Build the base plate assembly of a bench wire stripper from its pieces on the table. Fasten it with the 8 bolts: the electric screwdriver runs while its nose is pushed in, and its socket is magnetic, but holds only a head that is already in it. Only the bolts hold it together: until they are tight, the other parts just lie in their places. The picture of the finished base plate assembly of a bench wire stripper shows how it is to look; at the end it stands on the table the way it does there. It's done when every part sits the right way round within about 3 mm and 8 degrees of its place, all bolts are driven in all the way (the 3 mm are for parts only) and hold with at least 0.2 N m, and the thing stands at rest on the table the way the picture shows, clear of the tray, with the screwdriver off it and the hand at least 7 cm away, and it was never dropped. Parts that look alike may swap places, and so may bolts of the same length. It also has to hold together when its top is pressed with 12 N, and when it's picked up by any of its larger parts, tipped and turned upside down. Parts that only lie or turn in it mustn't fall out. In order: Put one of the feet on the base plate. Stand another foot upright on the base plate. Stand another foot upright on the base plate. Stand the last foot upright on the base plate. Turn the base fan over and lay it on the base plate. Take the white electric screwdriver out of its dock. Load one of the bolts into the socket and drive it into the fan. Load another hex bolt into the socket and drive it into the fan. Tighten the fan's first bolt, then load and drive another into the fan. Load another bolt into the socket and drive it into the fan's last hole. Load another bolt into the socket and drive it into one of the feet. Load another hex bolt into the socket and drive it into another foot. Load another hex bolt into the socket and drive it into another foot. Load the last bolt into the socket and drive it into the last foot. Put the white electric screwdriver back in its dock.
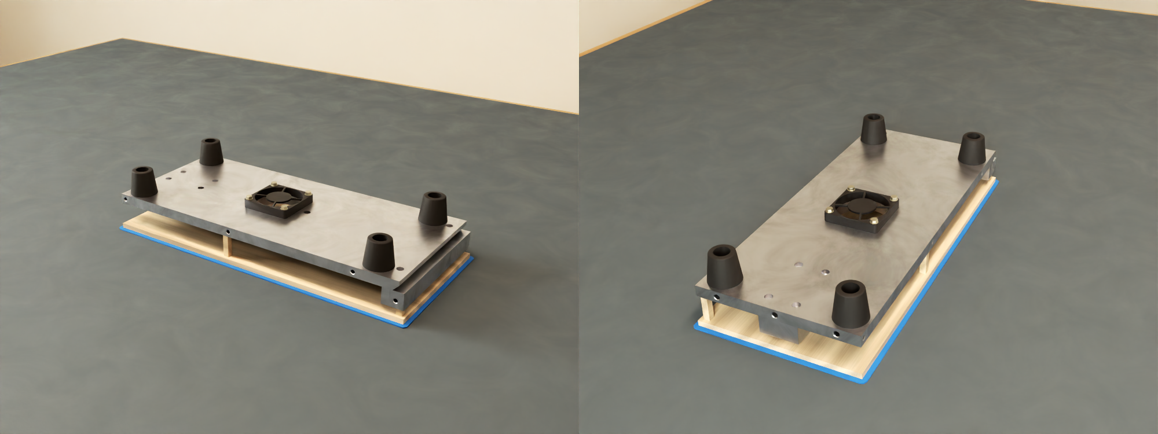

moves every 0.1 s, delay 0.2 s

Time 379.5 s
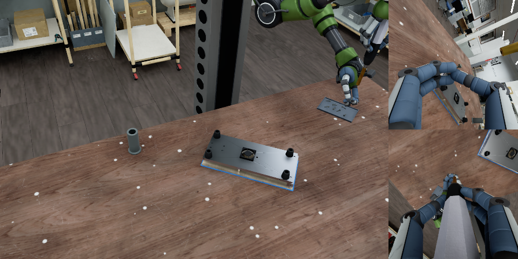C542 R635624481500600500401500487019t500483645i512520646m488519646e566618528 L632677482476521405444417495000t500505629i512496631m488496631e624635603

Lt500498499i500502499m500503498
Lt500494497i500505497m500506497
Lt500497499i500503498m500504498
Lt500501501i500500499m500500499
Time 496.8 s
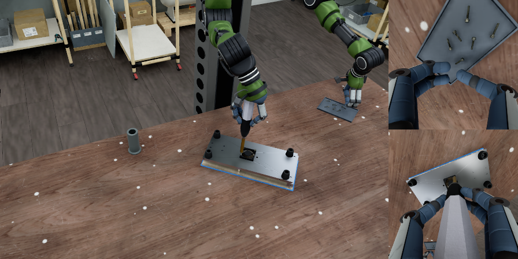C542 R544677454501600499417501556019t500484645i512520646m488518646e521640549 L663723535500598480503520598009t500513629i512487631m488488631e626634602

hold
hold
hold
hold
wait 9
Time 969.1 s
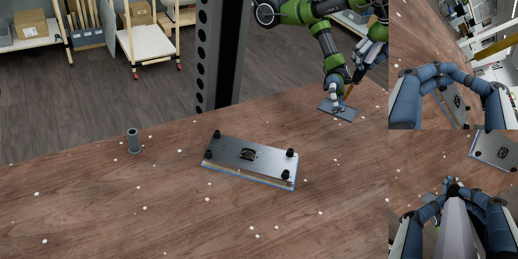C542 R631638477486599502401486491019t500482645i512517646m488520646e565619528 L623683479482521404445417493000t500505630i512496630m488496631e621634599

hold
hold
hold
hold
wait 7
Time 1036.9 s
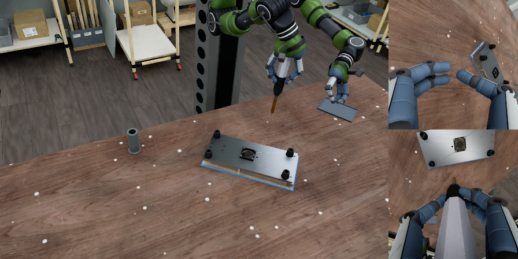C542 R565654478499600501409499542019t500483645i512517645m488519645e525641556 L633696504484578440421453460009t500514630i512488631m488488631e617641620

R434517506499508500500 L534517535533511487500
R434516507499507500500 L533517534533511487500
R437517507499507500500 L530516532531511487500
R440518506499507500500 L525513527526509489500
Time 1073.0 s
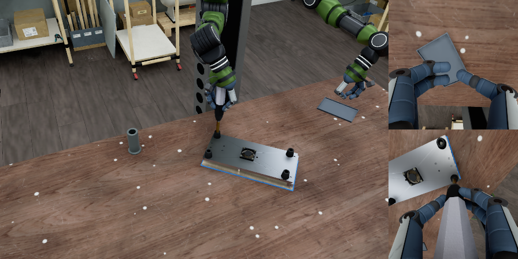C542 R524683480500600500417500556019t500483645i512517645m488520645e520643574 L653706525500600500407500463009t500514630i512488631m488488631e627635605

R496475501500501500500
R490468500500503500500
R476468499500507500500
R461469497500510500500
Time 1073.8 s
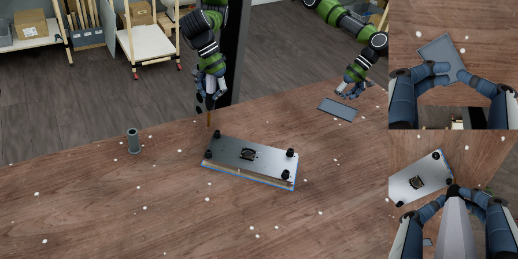C542 R510669478501600500425501566019t500483645i512517645m488519645e518643567 L653706525500600500407500463009t500514630i512488631m488488631e627635605

R435483493500517501500
R435486493499518501500
R434489493499518501500
R433492494500518502500
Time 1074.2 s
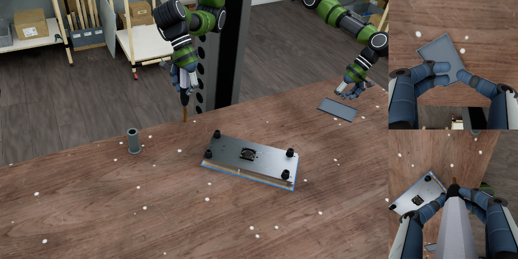C542 R489663475500600500439500580019t500483645i512517645m488519645e513642559 L653706524500600500407500463009t500514630i512488631m488488631e627635605

R432495493500518502500
R433498493500518502500
R436503494499517501500
R444510496499514501500i500477490
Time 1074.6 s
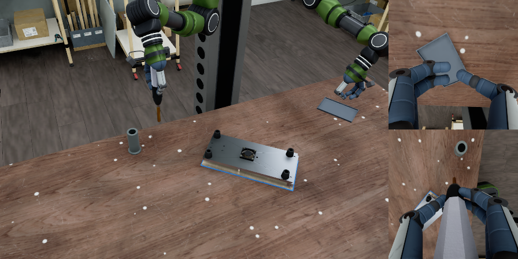C542 R466661472499600499457500590019t500483645i512517645m488519645e504639551 L653706525500600500407500463009t500514630i512488631m488488631e627635605

R463521498499510501500
R481531499
R495539500500502501500
R500542500
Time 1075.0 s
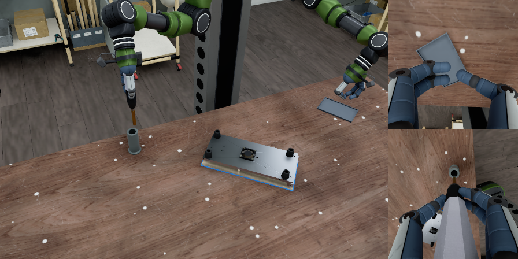C542 R449666470499600499472501596019t500483645i512517645m488519645e499638549 L652706524500600500407500463009t500514630i512488631m488488631e627635605

R501544501
R501543502
R500538502
R500531502
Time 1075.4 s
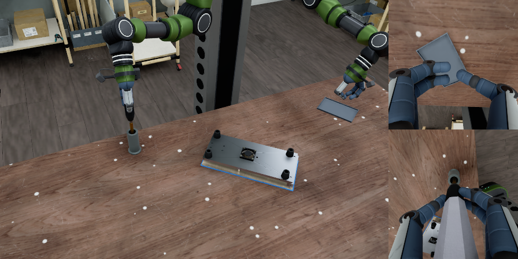C542 R448680469499600500473500596019t500483645i512517645m488519645e501639551 L653706525500600500407500463009t500514630i512488631m488488631e627635605

R500519502
R501508502
hold
hold
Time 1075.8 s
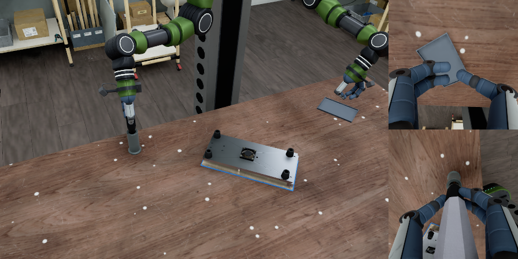C542 R448691469498600499473500596019t500483645i512517645m488519645e502639552 L652706524500600500407500463009t500514630i512488631m488488631e627635605

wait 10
R501499502
R501501501
R502502501
R502503501
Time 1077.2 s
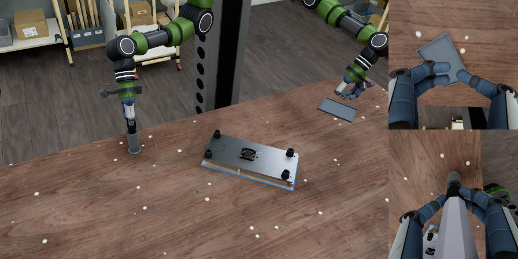C542 R448691469498600499473500596019t500483645i512517645m488519645e502639552 L653706525500600500407500463009t500514630i512488631m488488631e627635605

R501503501
R501503502
R500498501
R501496502
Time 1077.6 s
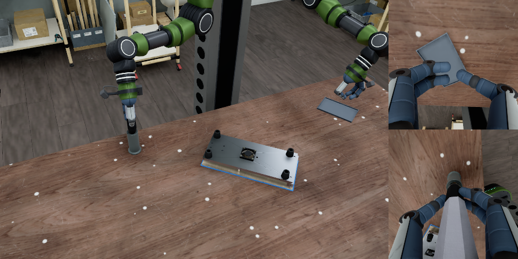C542 R448692469498600499473500596019t500483645i512517645m488519645e502639552 L652706525500600500407500463009t500514630i512488631m488488631e627635605

hold
hold
hold
hold
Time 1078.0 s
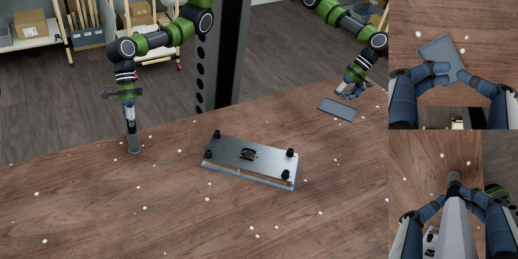C542 R449692469498600499473500596019t500483645i512517645m488519645e502639552 L653706524500600500407500463009t500514630i512488631m488488631e627635605

hold
R501498501
hold
Rt500527487i500478490m500478491
R501499501t500513495i500489496m500489496
Rt500499500i500500501m500500501
Rt500498500i500501500m500501500
Rt500498500i500502500m500502500
Rt500497499i500503499m500503499
Rt500490500i500510500m500509500
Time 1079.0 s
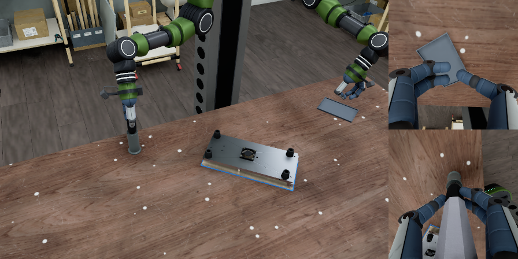C542 R449692469498600499473500596024t500480645i512519646m488522646e502639552 L653706525500600500407500463009t500514630i512488631m488488631e627635605

Rt500483500i500518500m500518500
Rt500487501i500514501m500513501
Rm500506500
Ri500502500
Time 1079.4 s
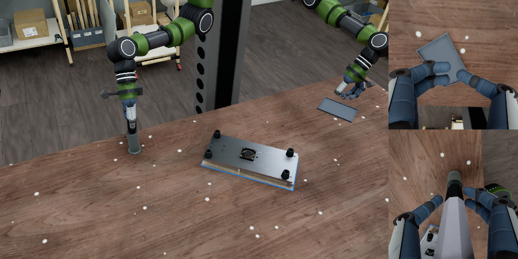C542 R449692469498600499473500596048t500467645i512532646m488534646e502639552 L653706525500600500407500463009t500514630i512488631m488488631e627635605

R500492502t500499500m500499500
R500481502
R500470502
R500461502
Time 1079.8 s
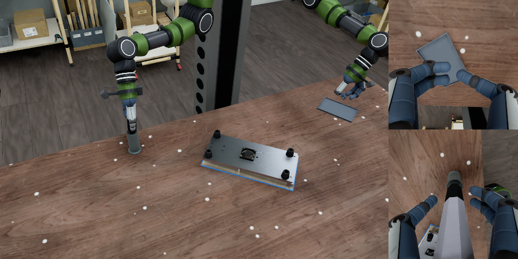C542 R449691469498600499473500596056t500463646i512536646m488536646e502639552 L653706525500600500407500463009t500514630i512488631m488488631e627635605

R500456502
R500454502
R500454501
R499454500
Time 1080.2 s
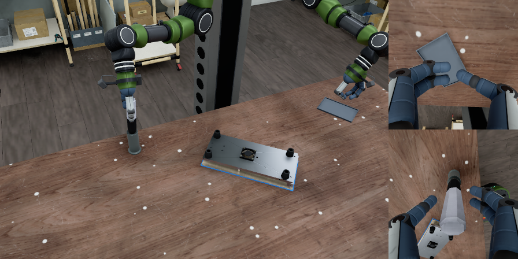C542 R449678470498600499473500596056t500463646i512536646m488536646e501639551 L653706525500600500407500463009t500514630i512488631m488488631e627635605

R499459500
R500466501
R500476501
hold
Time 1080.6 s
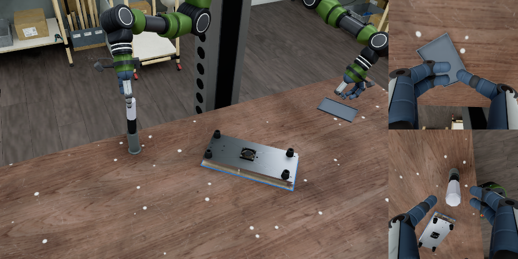C542 R448664469498600499473500596056t500463646i512536646m488536646e498637548 L653706525500600500407500463009t500514630i512488631m488488631e627635605

hold
hold
hold
hold
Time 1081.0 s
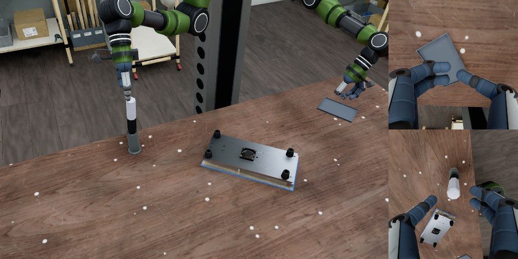C542 R448660469498600499473500596056t500463646i512536646m488536646e498637547 L653706525500600500407500463009t500514630i512488631m488488631e627635605

hold
hold
hold
hold
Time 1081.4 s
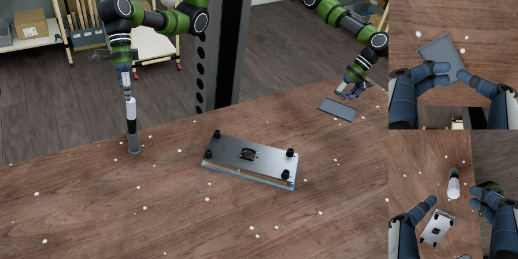C542 R448660469498600499473500596056t500463646i512536646m488536646e498637547 L653706525500600500407500463009t500514630i512488631m488488631e627635605

hold
hold
hold
hold
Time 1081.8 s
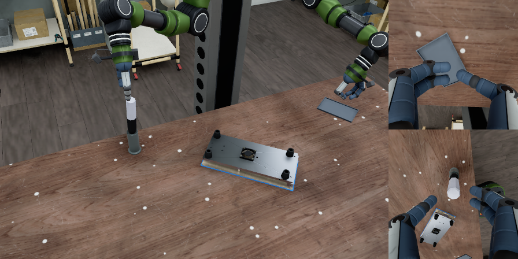C542 R448660469498600499473500596056t500463646i512536646m488536646e498637547 L653706525500600500407500463009t500514630i512488631m488488631e627635605

done
